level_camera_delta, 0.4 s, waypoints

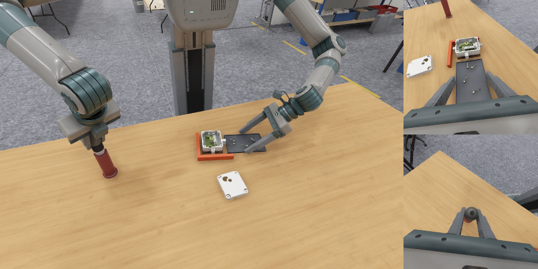R -315 437 432, -38 86 34, 67 0 74, 33. L 172 570 571, -71 70 -5, -7 0 100, 96. Base. Camera 589, 0 69 73, 100 0 0

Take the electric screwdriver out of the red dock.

R500500499500500499490 L482500499500500502490 B500500500
